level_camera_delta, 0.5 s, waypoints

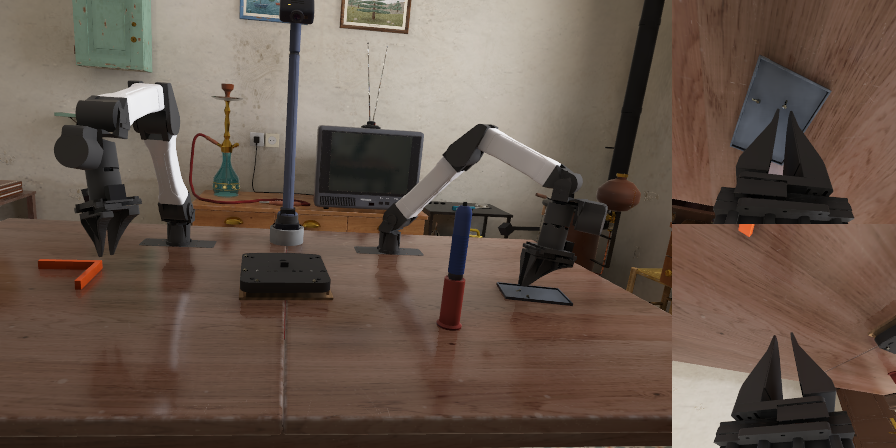R -419 283 852, 21 96 -20, 67 1 75, 18. L 469 356 1045, -13 99 -10, -12 8 99, 13. Camera 386, 2 23 97, 100 -7 0

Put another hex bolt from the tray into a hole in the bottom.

R500500500500500500500 L498509498505510500500
